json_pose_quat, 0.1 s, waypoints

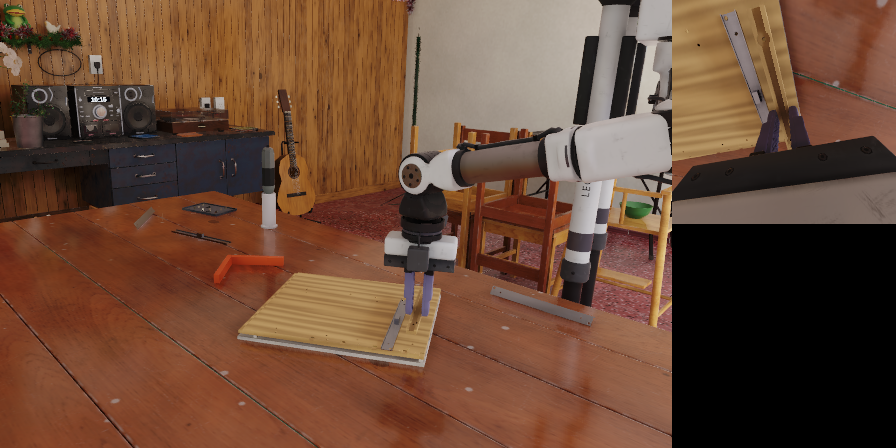R 552 -335 64, 0 0 -100, -28 96 0, 15. Base. Camera 1346 -8 439, -82 -50 -27, -53 85 2
{"arm": {"position": [0.552, -0.335, 0.064], "rotation": [0.000, -0.144, 0.990, 0.001], "gripper": 0.015}, "base": [0.000, 0.000, 0.000]}

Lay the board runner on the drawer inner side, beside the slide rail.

{"arm": {"position": [0.552, -0.335, 0.057], "gripper": 0.010}, "base": [0.000, 0.000, -0.001]}
